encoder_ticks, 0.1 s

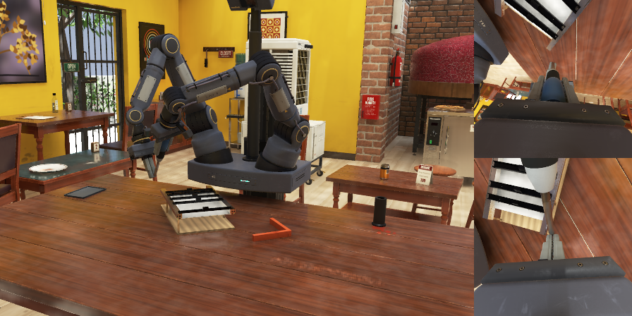R joints -10 25 -33 121 30 38 72, 383 -227 125, 9 40 -91, 90 -43 -10, 2. L joints -20 53 19 74 4 66 -69, 434 -147 236, -33 -48 -81, 93 -30 -20, 34. Torso joints 506. Base. Camera 1743 776 535, -88 -42 -20, -44 90 2
1930,2329,1668,3420,2391,2486,2867,2,1817,2648,2265,2888,2094,2797,1258,34,506,0,0,2048

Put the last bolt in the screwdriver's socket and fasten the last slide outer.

1930,2324,1669,3425,2392,2484,2866,0,1833,2654,2294,2885,2071,2798,1161,24,506,0,0,2048
